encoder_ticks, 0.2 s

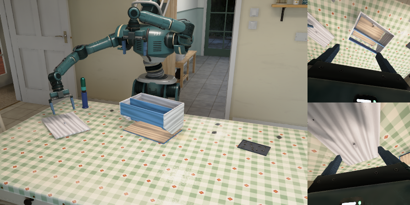R joints 65 50 -83 53 107 -60 -55, 570 -393 92, 20 34 -92, -75 65 8, 110. L joints 109 16 -82 76 -75 107 -116, 478 49 458, 0 0 -100, 0 100 0, 110. Torso joints 454. Base. Camera 1878 649 757, -88 -31 -36, -33 94 0
2793,2622,1103,2650,3269,1366,1419,110,3293,2234,1118,2917,1200,3268,726,110,454,0,0,2048

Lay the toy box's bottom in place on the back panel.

2832,2586,1051,2622,3261,1378,1388,110,3293,2234,1118,2916,1201,3269,726,110,453,0,0,2048
